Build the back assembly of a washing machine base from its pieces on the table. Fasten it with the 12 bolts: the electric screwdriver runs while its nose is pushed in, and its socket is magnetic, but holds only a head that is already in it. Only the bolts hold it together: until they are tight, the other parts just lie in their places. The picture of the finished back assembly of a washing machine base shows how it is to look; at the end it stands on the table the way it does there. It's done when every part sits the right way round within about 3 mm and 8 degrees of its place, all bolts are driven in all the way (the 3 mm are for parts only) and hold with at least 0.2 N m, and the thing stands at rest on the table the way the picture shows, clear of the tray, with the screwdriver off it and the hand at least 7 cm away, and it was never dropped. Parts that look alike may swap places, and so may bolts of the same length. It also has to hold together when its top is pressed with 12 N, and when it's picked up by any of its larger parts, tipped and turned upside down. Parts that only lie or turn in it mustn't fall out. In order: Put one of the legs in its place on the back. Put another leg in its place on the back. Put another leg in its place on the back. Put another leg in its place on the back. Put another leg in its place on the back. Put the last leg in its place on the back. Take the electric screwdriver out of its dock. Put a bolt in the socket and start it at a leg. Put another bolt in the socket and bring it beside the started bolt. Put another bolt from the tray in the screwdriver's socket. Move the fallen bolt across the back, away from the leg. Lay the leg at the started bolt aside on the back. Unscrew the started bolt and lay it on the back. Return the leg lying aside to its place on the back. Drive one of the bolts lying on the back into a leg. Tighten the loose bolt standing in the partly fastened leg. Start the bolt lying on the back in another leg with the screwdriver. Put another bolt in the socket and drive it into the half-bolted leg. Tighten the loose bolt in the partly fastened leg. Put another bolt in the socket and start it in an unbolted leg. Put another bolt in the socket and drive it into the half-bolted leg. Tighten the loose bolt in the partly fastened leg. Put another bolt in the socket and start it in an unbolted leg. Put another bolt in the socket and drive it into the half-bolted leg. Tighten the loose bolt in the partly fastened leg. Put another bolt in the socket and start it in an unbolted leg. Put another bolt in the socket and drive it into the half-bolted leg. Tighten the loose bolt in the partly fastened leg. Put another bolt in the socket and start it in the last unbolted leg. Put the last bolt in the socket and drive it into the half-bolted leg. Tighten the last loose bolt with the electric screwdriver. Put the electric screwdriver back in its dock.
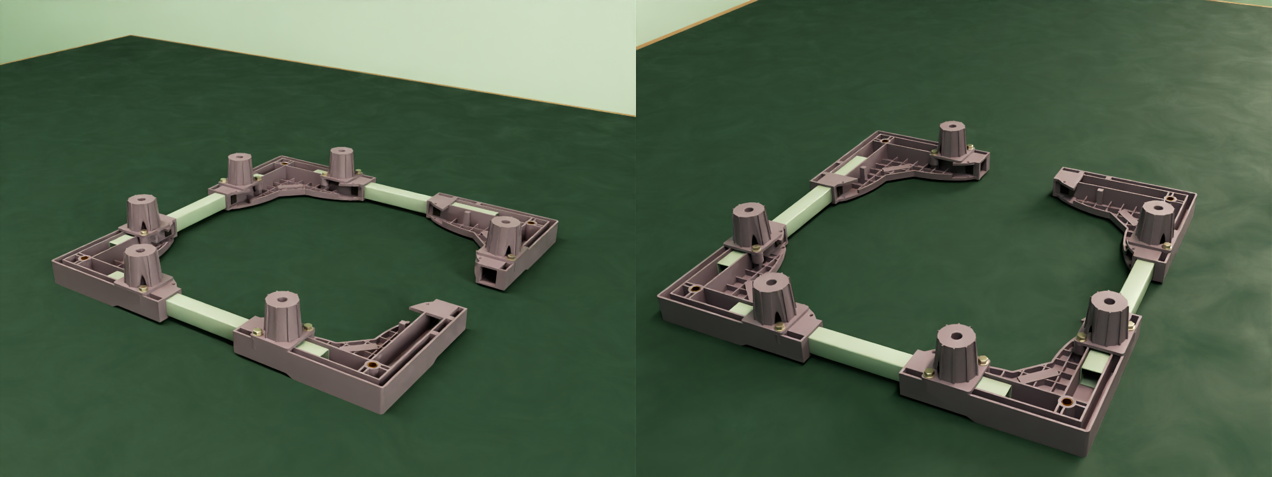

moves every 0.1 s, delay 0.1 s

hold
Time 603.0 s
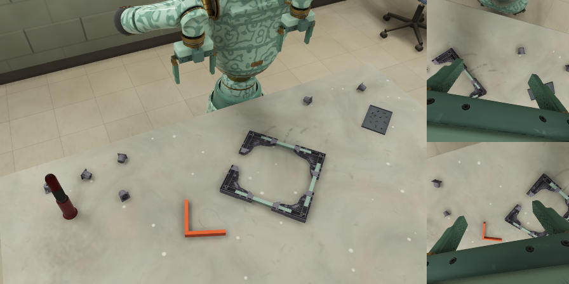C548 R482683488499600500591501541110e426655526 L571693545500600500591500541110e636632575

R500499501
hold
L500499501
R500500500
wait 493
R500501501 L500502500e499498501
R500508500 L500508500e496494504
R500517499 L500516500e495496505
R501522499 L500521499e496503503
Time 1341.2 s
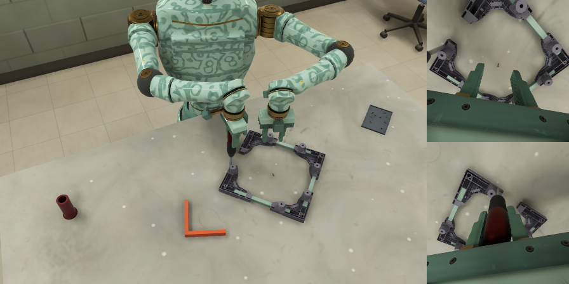C548 R513728458501600500464500593031e446686485 L548734464499600500600501507046e603678511

R499504500
hold
hold
R500503500
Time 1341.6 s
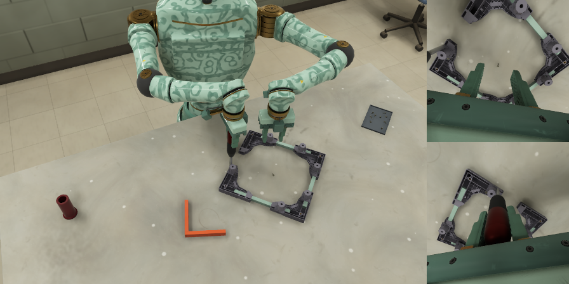C548 R512728458501600500464501593031e446686485 L548734464499600500600501507046e603678511

hold
hold
R500504500
hold
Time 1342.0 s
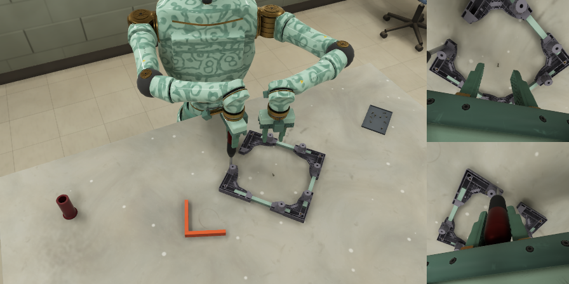C548 R513728458501600500464501593031e446686485 L548734464499600500600501507046e603678511

hold
hold
hold
hold
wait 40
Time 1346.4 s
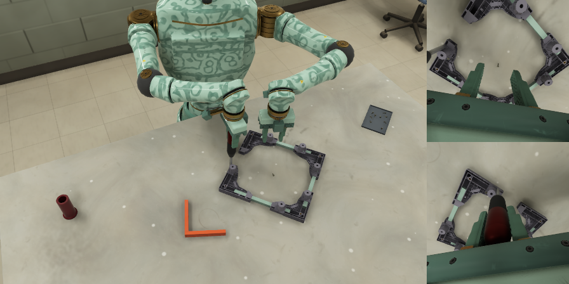C548 R513728458501600500464501593031e446686485 L548734464499600500600501507046e603678511

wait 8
R500503500
R500500500
R499498500499500499500
R498500504496500498500
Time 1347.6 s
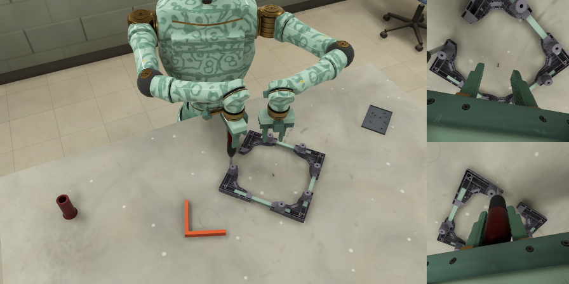C548 R513728458501600500464500593031e446686485 L548734464499600500600501507046e603678511

R497502509492500497500
R495502513488500496500
R494503516487500495500
R494504516488500495500
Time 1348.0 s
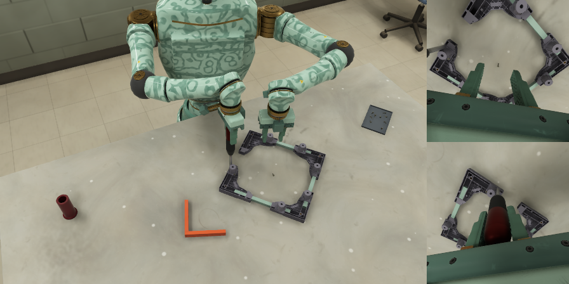C548 R511727461505599489464512593031e439688484 L548734464499600500600501507046e603678511

R494505516488500496500
R494506516488500496500
R494506515489500496500e487512502
R495505512492500497500
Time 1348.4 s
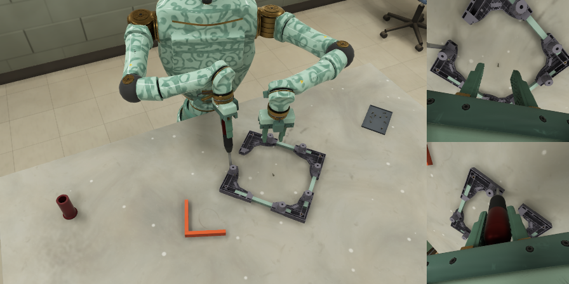C548 R509729468513594469466534588031e430691484 L548734464499600500600501507046e603678511

R496504509495500498500
R498501506498501500500
R498499503
R498497502
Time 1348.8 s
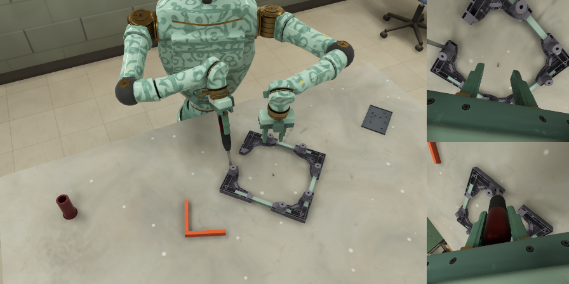C548 R507730472517590459468545584031e427694484 L548734464499600500600501507046e603678511

R498496501500500500500
R500492501
R501488501501500500500
R501483498503500501500
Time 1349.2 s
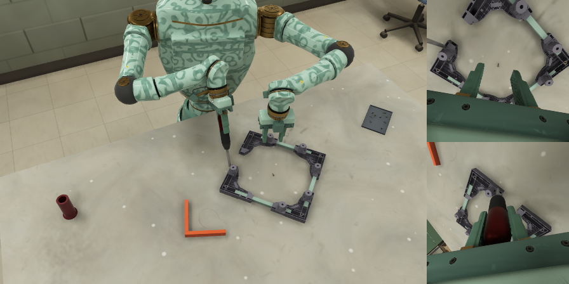C548 R507729472516590460468543584031e427693484 L548734464499600500600501507046e603678511

R501481496504500502500
R500483497503500501500
R497486499
R490485498502500501500
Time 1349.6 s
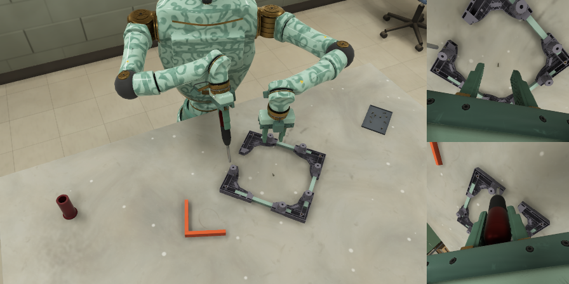C548 R507722471514592465467538587031e428686483 L548734464499600500600501507046e603678511

R482482495504500502500
R474479492506500503500
R468477490508500504500e478485502
R463479488509500504500
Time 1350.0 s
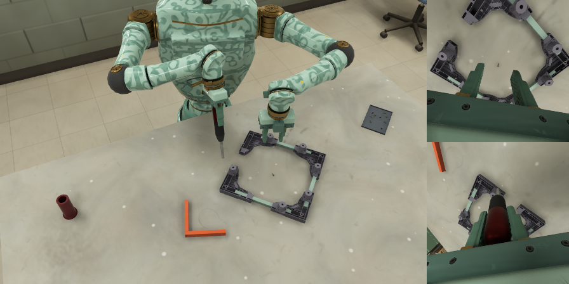C548 R500715469512595471466531589031e423680483 L548734464499600500600501507046e603678511

R460481488510500504500
R460481488510500505500
R461481487510500505500
R464483488509501504500
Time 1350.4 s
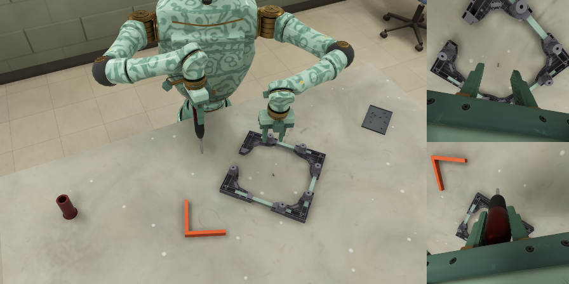C548 R483707463506599486464515592031e412673485 L548734464499600500600501507046e603678511

R470487490507501503500
R479491494505500503500
R487494497503500502500
R494497499
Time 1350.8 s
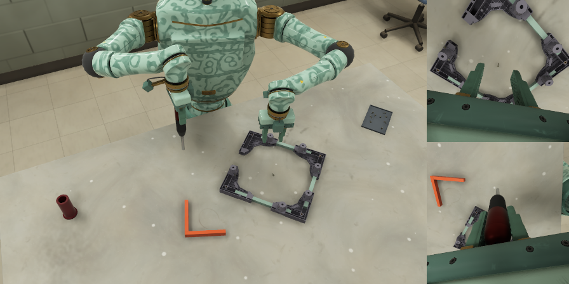C548 R470701459501600497464503593031e406668488 L548734464499600500600501507046e603678511

R498498500
hold
hold
hold
R500499501501500500500
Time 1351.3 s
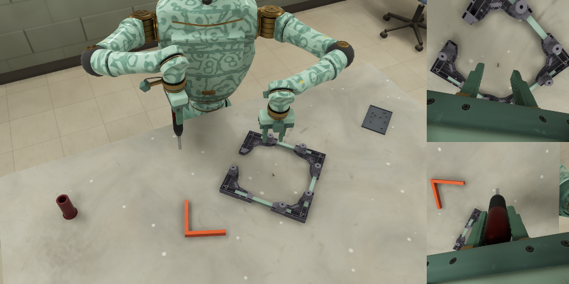C548 R469701458500600498465502593031e406667488 L548734464499600500600501507046e603678511

hold
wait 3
R500498501
hold
L500500500500503500500
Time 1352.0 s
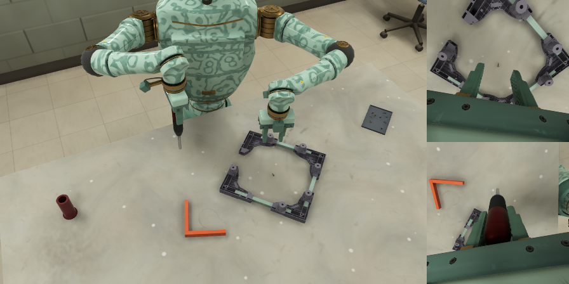C548 R469701458500600499465501594031e406667488 L548734464499600500600501507046e603678511

L500501500500508500500
L501502499500516500500
L501504498500527500500
L501507497500536500500
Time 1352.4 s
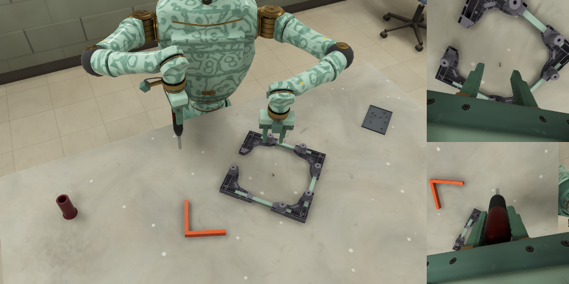C548 R469701458500600499465501594031e406667488 L548735463499600501599501488046e603680511

L502508496500542500500
L502509495500546500500
L502509495499547500500
L501508496499547500500
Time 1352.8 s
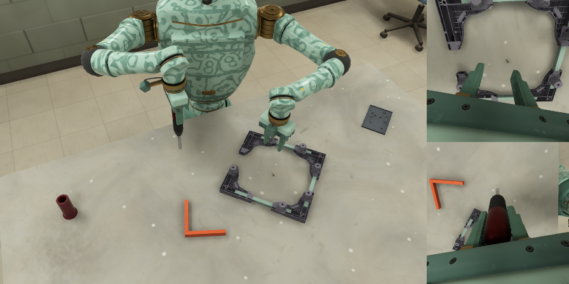C548 R469701458500600499465501594031e406667488 L549739461499600501572501430046e602686511

L501508496500548500500
L501509495500548500500
L501508495499547500500
L502508495499547500500
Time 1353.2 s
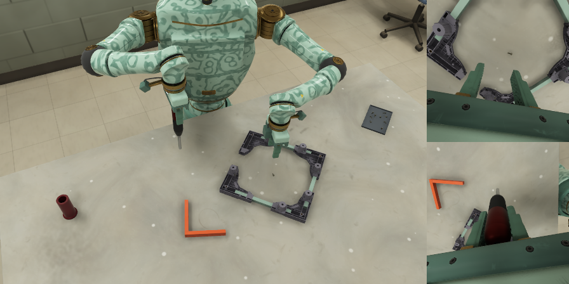C548 R469701458500600499465501594031e406667488 L549743459500600501508501400046e600693510

L502508495500547500500
L502508495500548500500e493519501
L502508494499547500500
L502509495499544500500
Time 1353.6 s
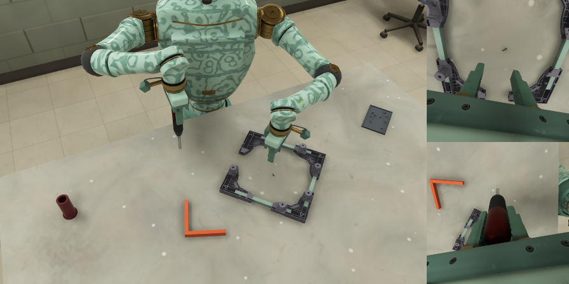C548 R468701458500600499465501594031e406667488 L549746457500600501439501421046e598700510

L501510495499539500500
L501513496499531500500
L500517499500521500500
L501519500500512500500
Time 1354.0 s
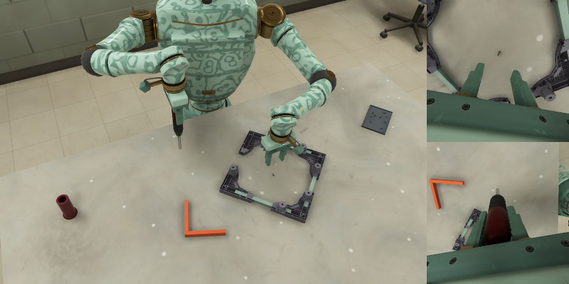C548 R469701458500600499465501594031e406667488 L550752455500600501407501462046e595707511

L501518501
L500516502
L500511502
L500506501
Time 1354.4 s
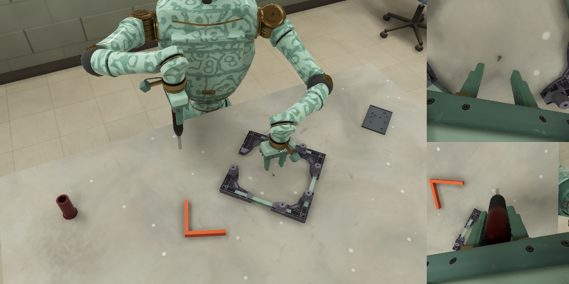C548 R469701458500600499465501594031e406667488 L550760455500600501405501469046e594712512

hold
hold
hold
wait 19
L500501501500501500463
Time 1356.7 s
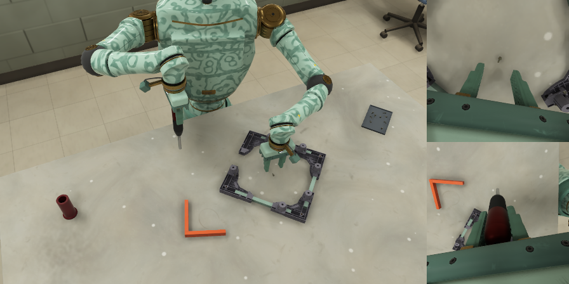C548 R469701458500600499465501594031e406667488 L550761455500600501405501469046e594713513

L500503501500503500500
L500505501500506500500
L500507501499508500500
L501508501499507500500
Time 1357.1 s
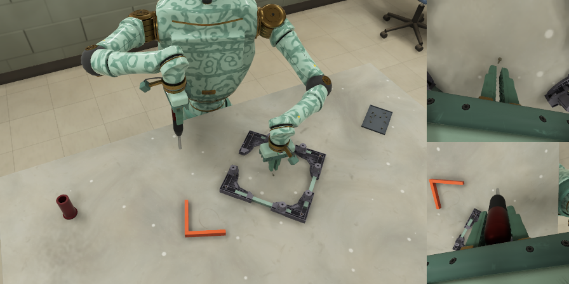C548 R469701458500600499465501594031e406667488 L550763456500600501403500475007e594714513

L501508501500505500500
L500508500500503500500
L500508500
L500506501
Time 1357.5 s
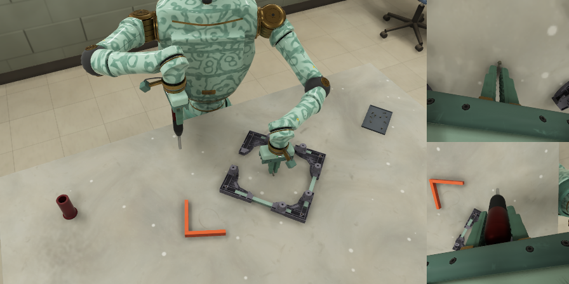C548 R469701458500600499465501594031e406667488 L551767456500600500402500482007e593716514

L500504501
L500502500
L500502500
hold
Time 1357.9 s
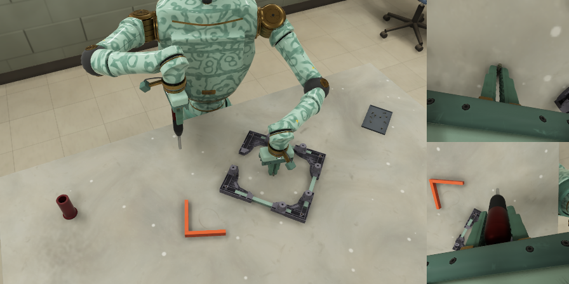C548 R469701458500600499465501594031e406667488 L551769455500600500402500481007e592718515

hold
L500501501500500500493
hold
hold
hold
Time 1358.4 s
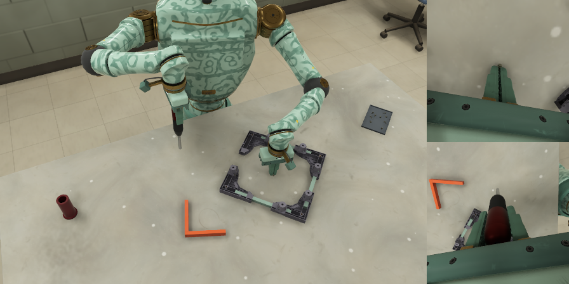C548 R469701458500600499465501594031e406667488 L551769455500600500402500481002e592718515

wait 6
L500499501
L500496501
L500490500
L500483500
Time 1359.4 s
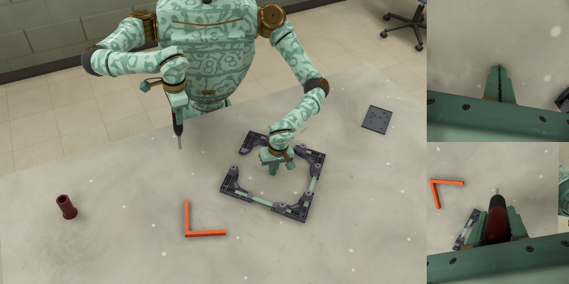C548 R469701458500600499465501594031e406667488 L551768455500600500402500481001e593717514

L501479501
L501478502
L500481501
L500487501
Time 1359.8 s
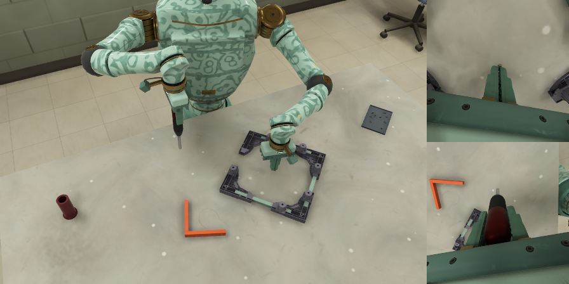C548 R469701458500600499465501594031e406667488 L551760456500600500402500481001e594713513

L500492501
hold
hold
hold
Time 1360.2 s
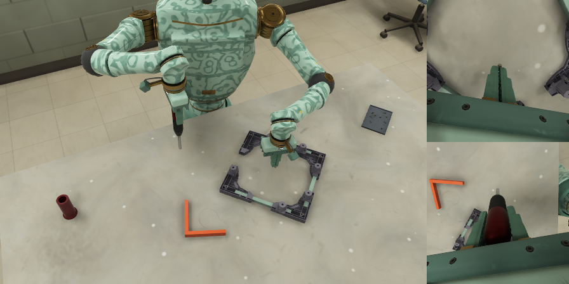C548 R469701458500600499465501594031e406667488 L551756456500600500402500481001e595711512

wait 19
R500498500500500499500
R501497497501501497500 L500497500
R502495494502502493500 L499494501
R502494489503503488500 L499490501
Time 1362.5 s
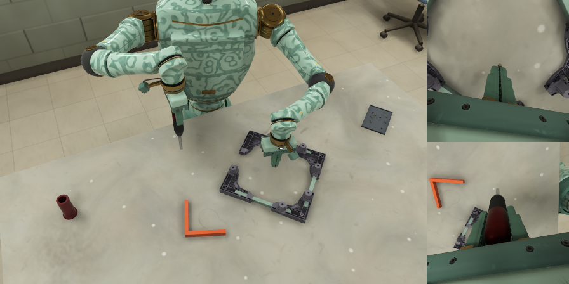C548 R469700457503600500465501594031e406667488 L551756456500600500402500481001e595711512

R502493485504504484500e495520499 L500487501500499500500
R503494481505505481500 L499485501500496500500
R505498481506505482500 L496484501500490502500
R506502485505504485500 L493484500500481504500e501493497
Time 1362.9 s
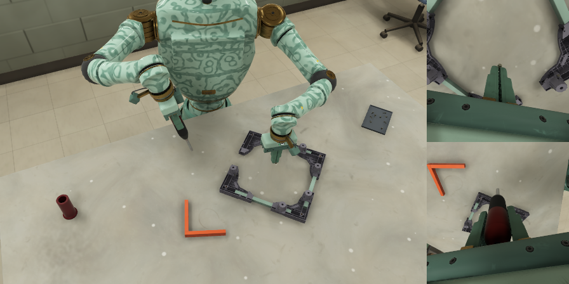C548 R470698450528596507472502596031e404675488 L550750456500600500403500477001e596707511

R507507491503503489500 L490485500500472506500
R508511496501502494500 L486486500501463507500
R507511499500501498500 L485485499502458508500
R505508501500500499500 L484486499504457510500
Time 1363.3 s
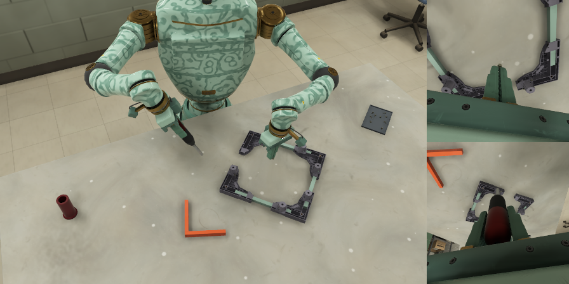C548 R473702446541591509476501597031e405682487 L545744455491600498425492435001e597704510

R502504502 L484486499505456510500
R501501502 L484486499506456510500
L484486500507457511500
L484486501509457511500
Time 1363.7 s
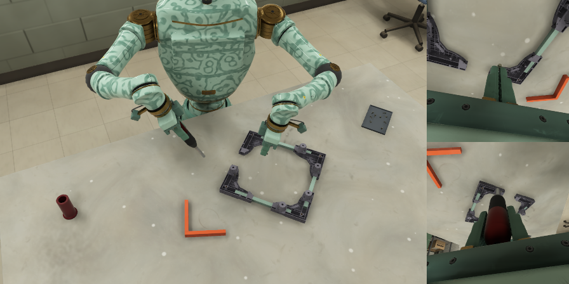C548 R474704446542590510476501597031e405685487 L538738454478597496483492402001e598699510

L484486501510457511500
L484485500511458511500
L484486501513458512500
L484487501514459513500
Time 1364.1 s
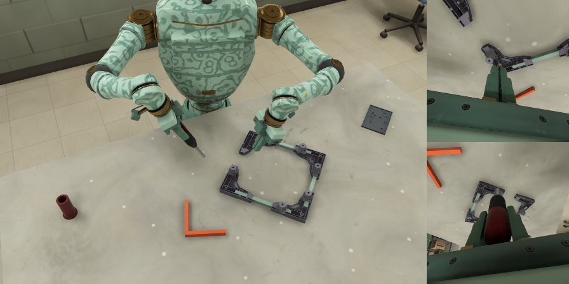C548 R474704446542590510476501597031e405685487 L531732453466594493546510412001e599695510

L484490500515460513500
L483495500517460513500e500502501
L483500500518461513500
L483505500519461513500
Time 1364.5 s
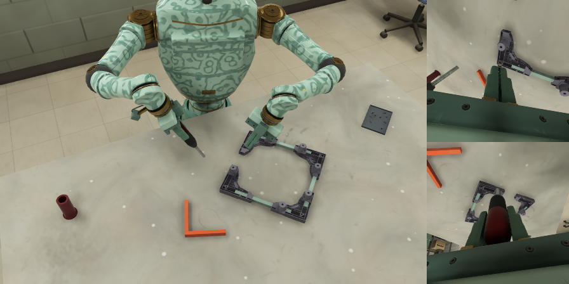C548 R474704446542590510476501597031e405684487 L524729453453588490583539459001e600693510

L484508501520462514500
L484508501521463515500
L485508501523464514500
L484508501524465514500
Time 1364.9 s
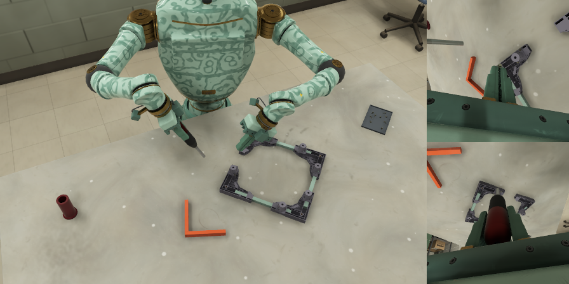C548 R474704446542590510476501597031e405684487 L518733453443581487577559524001e600696511

L484507500524465515500
L484507500526466515500
L485507500527467516500
L484508500528468516500
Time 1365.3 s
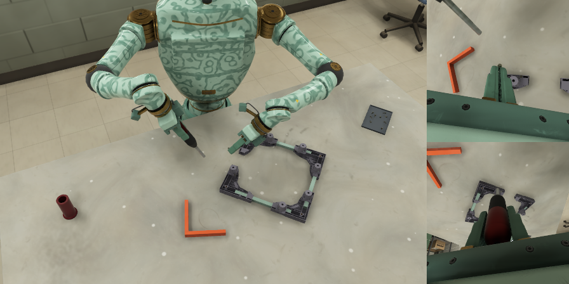C548 R474704446542590510476501597031e405684487 L511737453433573484537551578001e600699511

L484508500528470515500
L484508500527473514500
L483508499523477513500
L480508497517483510500
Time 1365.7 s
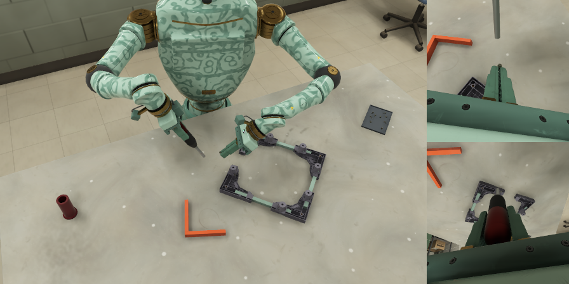C548 R474704446542590510476501597031e405684487 L503741453425564481489516598001e598702511

L478509497511490506500
L479509496505495503500
L482508496
L487505497500500500500
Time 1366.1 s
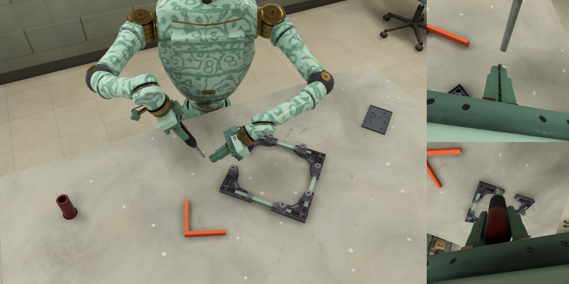C548 R474704446542590510476501597031e405684487 L494745451423560480475500597001e593706509

L493503499
L497501500
hold
hold
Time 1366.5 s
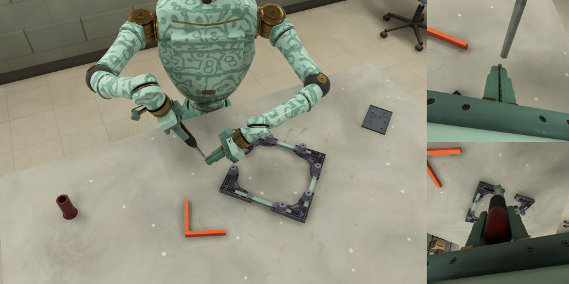C548 R474704446542590510476501597031e405684487 L491746450423560480475500597001e589707507

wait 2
B500502505
B498508519
B496516536
B494522551
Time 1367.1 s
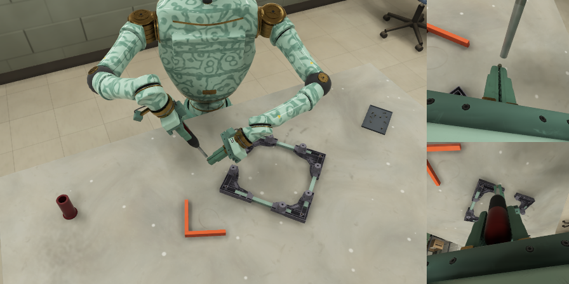C548 R478705446542590511473501596031e409685486 L495746451424561478473500596001e592707510

B493525559
B494526562
B494525559
B495521549
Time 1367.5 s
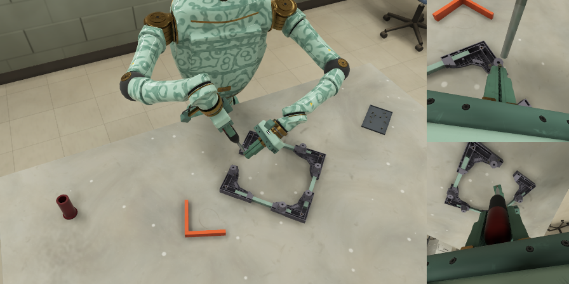C548 R514704451539590518457501590031e438684478 L529746458428560466457500590001e615707532

B497515534
B498507516
R496499499 B499505511
B500510523
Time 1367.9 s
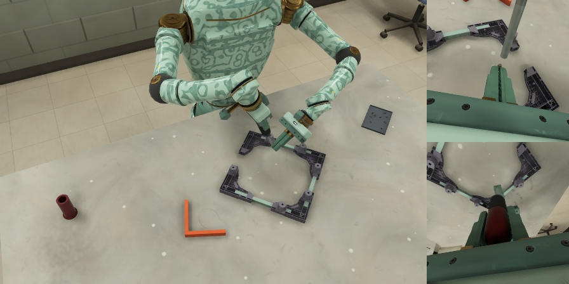C548 R536704456536591521448501585031e457684475 L550746465432560458448500585001e627707548

B501517540
B501522554
B501525561
B501525561
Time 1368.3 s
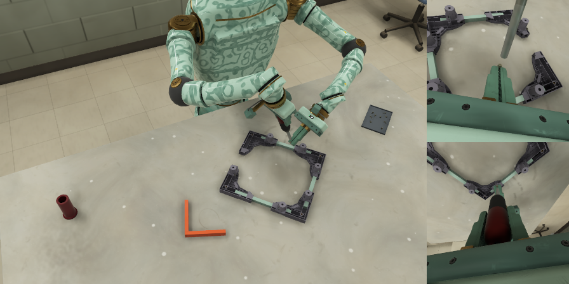C548 R558705463534590526438501579031e477685472 L572746473437560451438500579001e638707565

B501523557
B501519547
B501513531
B500506514
